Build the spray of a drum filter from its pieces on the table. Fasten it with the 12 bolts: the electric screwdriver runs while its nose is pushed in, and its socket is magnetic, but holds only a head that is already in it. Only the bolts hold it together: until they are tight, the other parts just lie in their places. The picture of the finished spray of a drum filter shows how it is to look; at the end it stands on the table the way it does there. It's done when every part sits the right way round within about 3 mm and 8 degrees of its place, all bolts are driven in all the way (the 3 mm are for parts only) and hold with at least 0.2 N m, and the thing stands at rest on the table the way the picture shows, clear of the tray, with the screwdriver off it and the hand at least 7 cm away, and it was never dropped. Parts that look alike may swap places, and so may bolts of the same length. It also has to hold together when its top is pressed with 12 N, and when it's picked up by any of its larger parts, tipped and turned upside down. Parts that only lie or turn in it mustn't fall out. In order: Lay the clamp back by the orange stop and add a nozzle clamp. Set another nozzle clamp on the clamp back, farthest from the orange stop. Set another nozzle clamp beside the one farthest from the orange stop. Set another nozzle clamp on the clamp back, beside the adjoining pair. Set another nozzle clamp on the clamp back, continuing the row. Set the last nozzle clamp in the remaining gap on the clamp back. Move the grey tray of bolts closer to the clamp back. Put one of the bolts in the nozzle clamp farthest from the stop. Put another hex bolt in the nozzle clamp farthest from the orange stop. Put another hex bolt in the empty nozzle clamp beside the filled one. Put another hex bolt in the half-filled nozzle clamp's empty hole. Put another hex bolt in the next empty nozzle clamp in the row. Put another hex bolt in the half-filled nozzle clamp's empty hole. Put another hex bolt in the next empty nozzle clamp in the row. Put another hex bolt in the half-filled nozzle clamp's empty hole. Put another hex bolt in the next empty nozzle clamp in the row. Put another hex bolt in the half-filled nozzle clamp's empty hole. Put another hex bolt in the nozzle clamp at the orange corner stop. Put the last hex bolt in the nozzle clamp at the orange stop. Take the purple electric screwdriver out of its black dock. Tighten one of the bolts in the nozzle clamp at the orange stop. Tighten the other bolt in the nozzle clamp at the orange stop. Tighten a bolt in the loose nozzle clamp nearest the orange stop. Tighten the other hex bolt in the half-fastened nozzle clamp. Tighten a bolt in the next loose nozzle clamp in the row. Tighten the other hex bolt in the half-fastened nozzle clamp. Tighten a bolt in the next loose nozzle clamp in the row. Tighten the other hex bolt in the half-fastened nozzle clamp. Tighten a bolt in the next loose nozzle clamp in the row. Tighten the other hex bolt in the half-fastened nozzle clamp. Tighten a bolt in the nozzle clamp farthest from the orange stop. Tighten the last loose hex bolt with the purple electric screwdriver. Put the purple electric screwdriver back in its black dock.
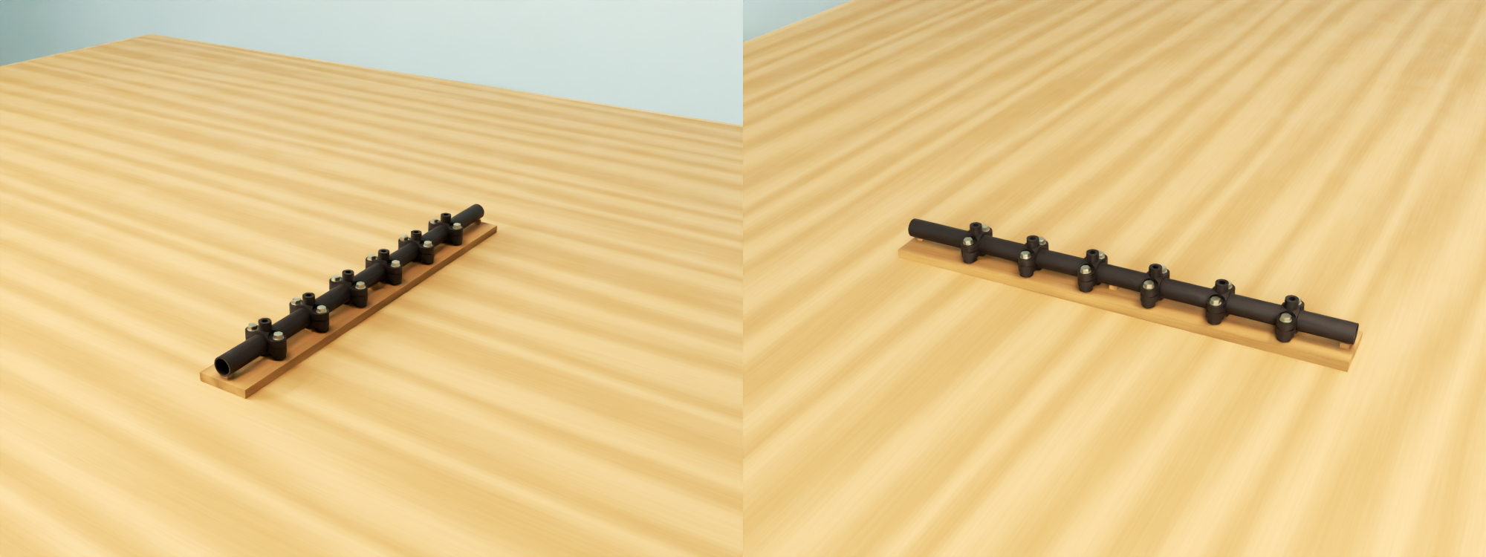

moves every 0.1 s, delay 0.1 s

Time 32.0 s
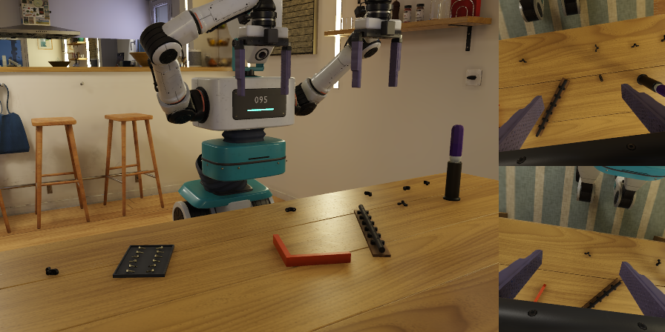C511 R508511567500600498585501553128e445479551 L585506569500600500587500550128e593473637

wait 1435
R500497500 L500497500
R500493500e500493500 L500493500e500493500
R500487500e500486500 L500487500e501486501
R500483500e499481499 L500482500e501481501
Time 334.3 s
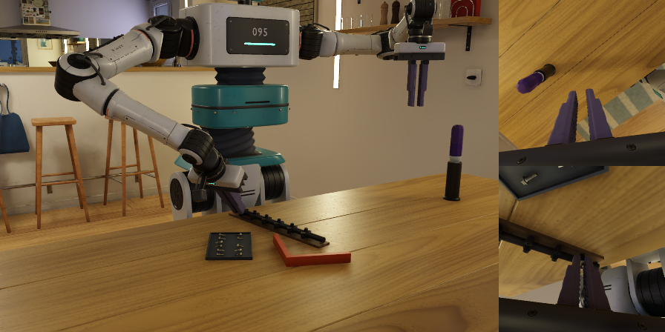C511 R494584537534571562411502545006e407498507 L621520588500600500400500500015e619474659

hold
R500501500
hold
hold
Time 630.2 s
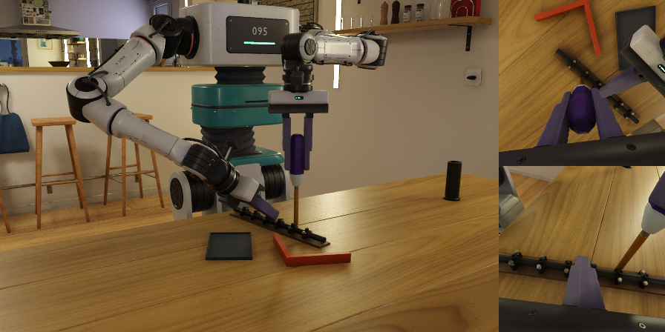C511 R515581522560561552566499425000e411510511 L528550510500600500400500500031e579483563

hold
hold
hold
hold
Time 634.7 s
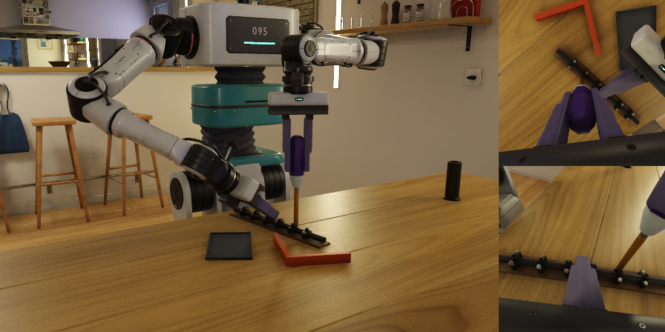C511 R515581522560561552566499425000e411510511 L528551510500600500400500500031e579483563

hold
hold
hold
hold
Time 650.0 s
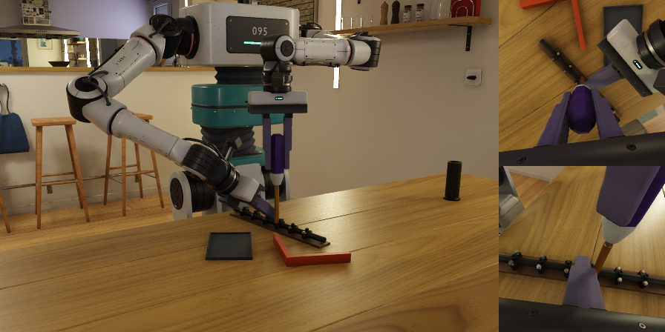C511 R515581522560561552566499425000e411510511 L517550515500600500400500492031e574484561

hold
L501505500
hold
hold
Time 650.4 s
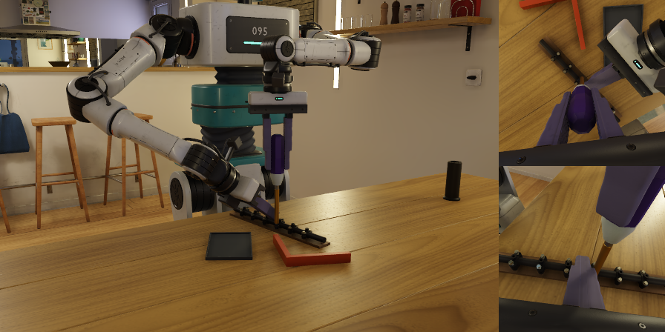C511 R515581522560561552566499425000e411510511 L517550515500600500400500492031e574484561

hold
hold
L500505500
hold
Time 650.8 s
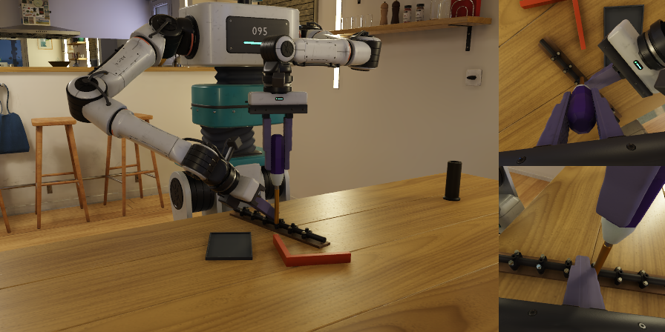C511 R515581522560561552566499425000e411510511 L517551515500600500400500491032e574484561

hold
hold
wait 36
L501500499
L501496500
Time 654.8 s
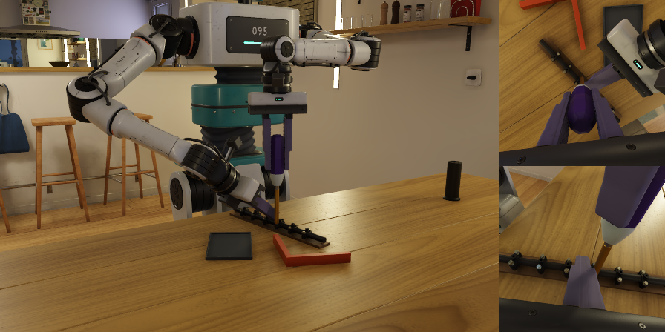C511 R515581522560561552566499425000e411510511 L517550515500600500400500492032e574484561

L504491503
L508485506
L511488509
L512497510
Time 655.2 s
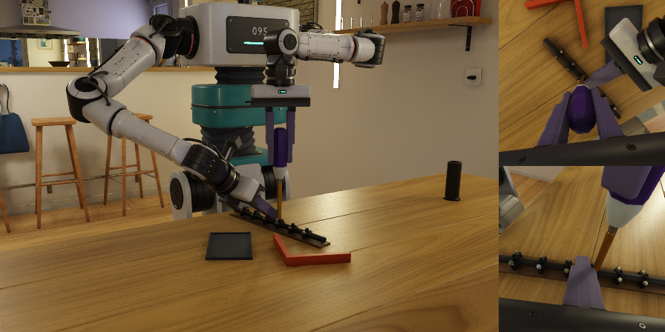C511 R515581522560561552566499425000e411510511 L520546518500600499400500491031e578482563

L508502507
L504502503
L501501500
hold
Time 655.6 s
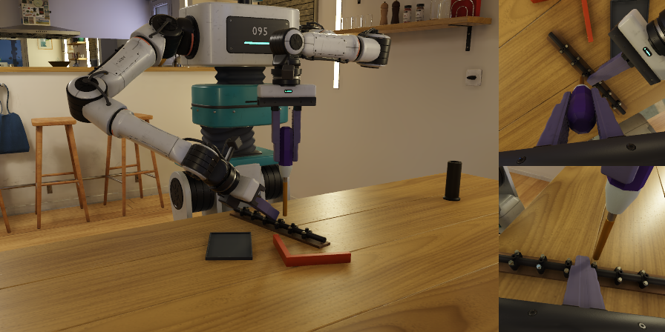C511 R515581522560561552566499425000e411510511 L522547520500600500400500491031e581482564

hold
hold
hold
hold
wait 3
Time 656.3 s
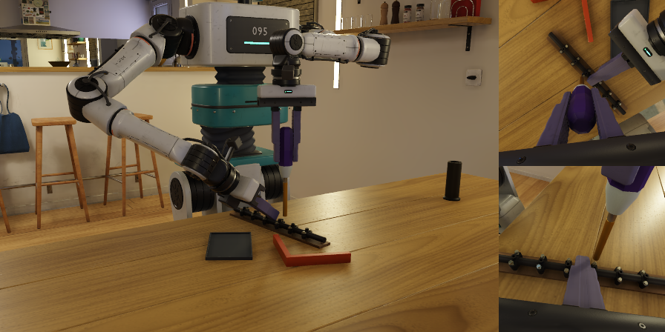C511 R515581522560561552566499425000e411510511 L522547520500600500400500491031e581482564

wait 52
L499500499
L497501498
L497502498
L498503498
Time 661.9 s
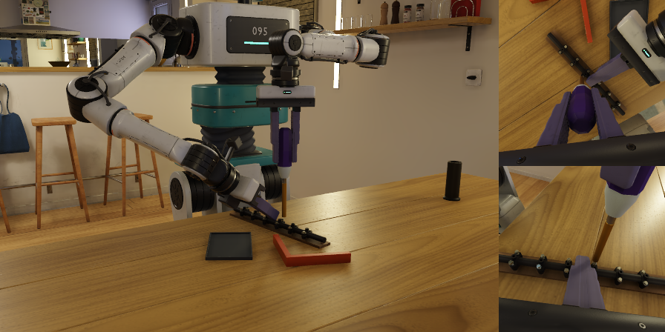C511 R515581522560561552566499425000e411510511 L521547519500600500400500491031e580482563

L499504498
L500505499
L500506500
L500506500
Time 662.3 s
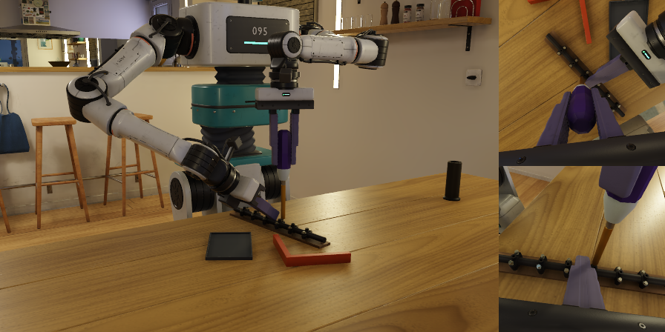C511 R515581522560561552566499425000e411510511 L521549519500600500400500491031e579483563

hold
L500504500
L500505500
hold
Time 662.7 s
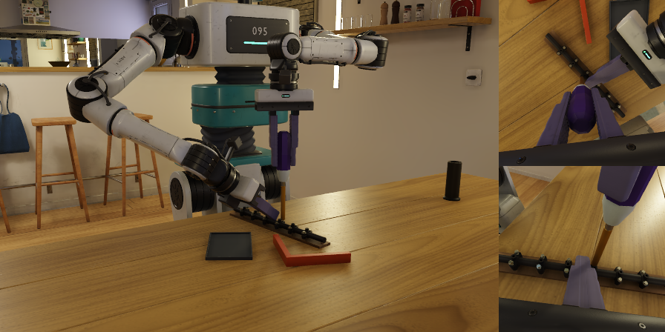C511 R515581522560561552566499425000e411510511 L520549519500600500400500491031e579483563

hold
hold
L501505500
hold
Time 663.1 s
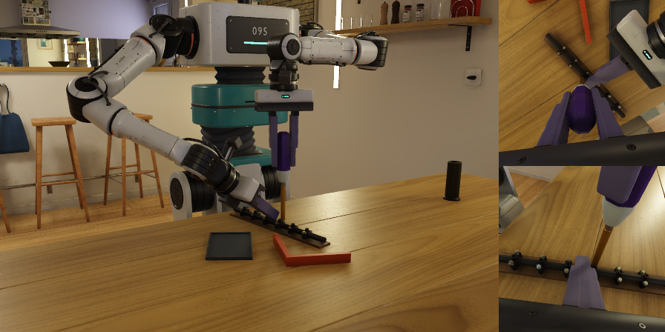C511 R515581522560561552566499425000e411510511 L520550519500600500400500491031e579483563

hold
hold
hold
L500505500
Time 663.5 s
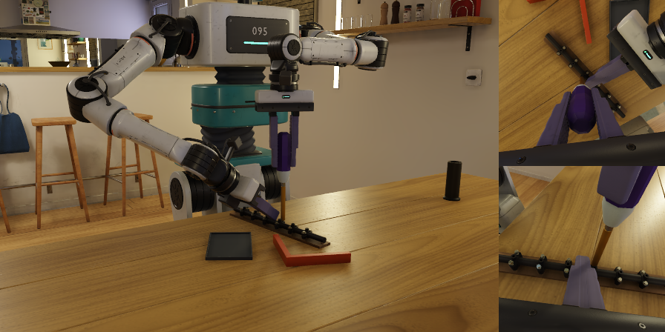C511 R515581522560561552566499425000e411510511 L521550519500600500400500491031e579484563

hold
hold
hold
hold
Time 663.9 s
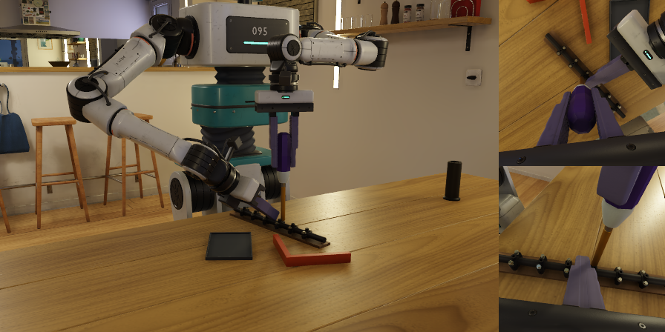C511 R515581522560561552566499425000e411510511 L520550519500600500400500491031e579484563

hold
hold
hold
L501505500
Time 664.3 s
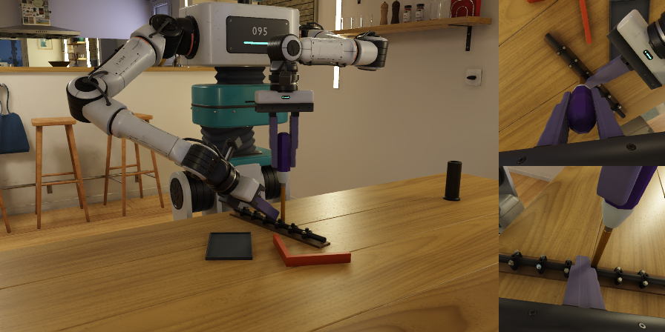C511 R515581522560561552566499425000e411510511 L520550519500600500400500491031e579484563

hold
hold
hold
hold
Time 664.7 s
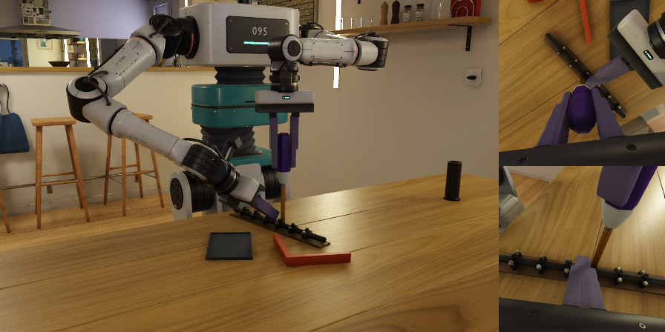C511 R515581522560561552566499425000e411510511 L521550519500600500400500491031e579484563

L500505500
hold
hold
hold
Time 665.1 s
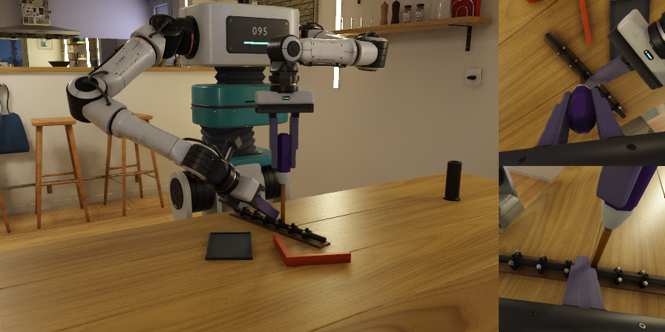C511 R515581522560561552566499425000e411510511 L521550519500600500400500491031e579484563

hold
hold
hold
hold
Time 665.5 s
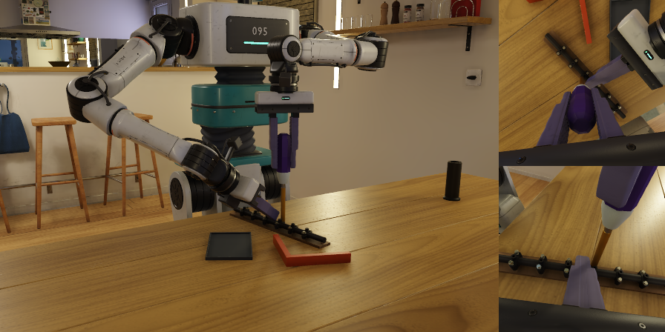C511 R515581522560561552566499425000e411510511 L521550519500600500400500491031e579484563

L500505500
hold
hold
hold
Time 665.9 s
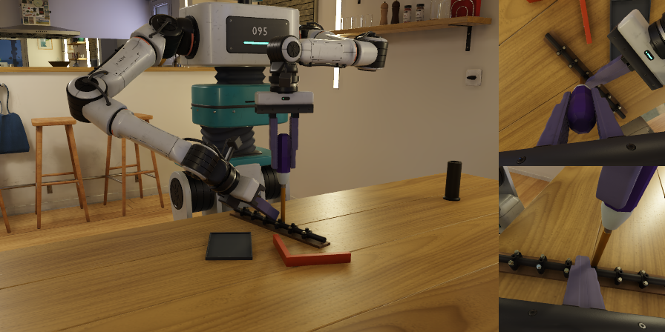C511 R515581522560561552566499425000e411510511 L520551519500600500400500491031e579484563

hold
hold
hold
hold
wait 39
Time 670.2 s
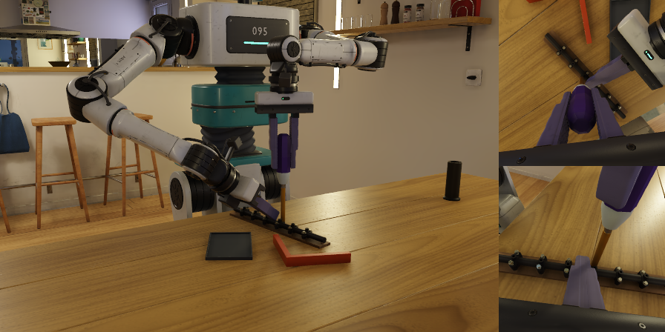C511 R515581522560561552566499425000e411510511 L520551519500600500400500491031e579484563

hold
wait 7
L501502500
L501497500
L503492503
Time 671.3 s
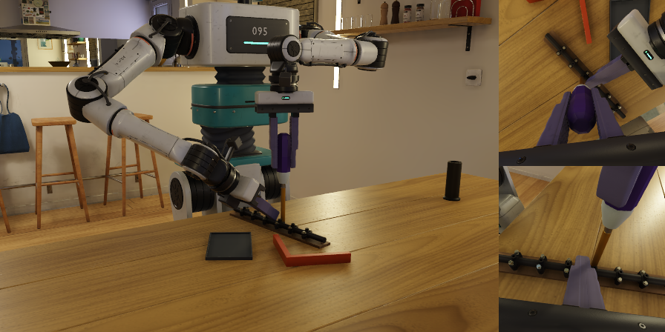C511 R515581522560561552566499425000e411510511 L521550519500600500400500491031e579484563

L507487508
L506486516
L498492521
L489498520
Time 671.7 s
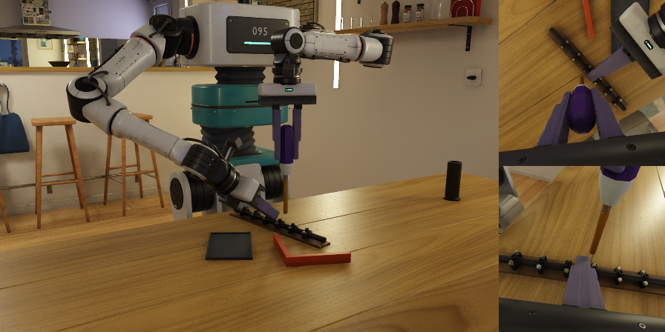C511 R515581522560561552566499425000e411510511 L522545525500600499400500491031e584482565

L482500515e492505497
L482501508
L487502500
L493504497
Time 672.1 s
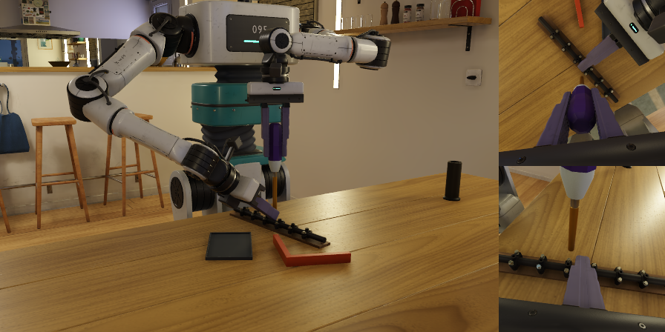C511 R515581522560561552566499425000e411510511 L515546529500600500400500491031e580483564

L497502498
hold
L500500500
hold
